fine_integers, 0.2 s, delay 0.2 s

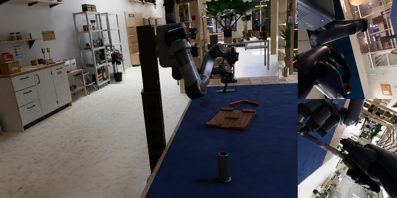R 481 82 319, 95 9 -30, -13 99 -10, 0, tips 68 95 79, 23 31 74, 6 27 64, -12 25 62. L 433 74 186, 52 -85 -6, 72 47 -51, 0, tips 17 -41 107, 24 -52 109, 6 -44 68, -13 -42 60. Base. Camera 38 -1691 576, -10 96 -25, 99 7 -11
48133,8158,31868,-1886,18711,-78,0,6756,9495,7888,2339,3093,7403,560,2720,6360,-1182,2490,6189,43262,7372,18606,4321,17159,-11753,0,1686,-4113,10710,2437,-5192,10869,560,-4399,6807,-1337,-4159,6012,0,0,0

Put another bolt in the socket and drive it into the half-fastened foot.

47442,9214,32133,-3840,18015,1418,0,6720,9529,7911,2338,3123,6784,560,3120,5988,-1183,2809,5506,43252,7354,18602,4320,17159,-11756,0,1781,-4304,10683,2438,-4809,10581,560,-4396,6748,-1325,-4158,5986,-1,2,2
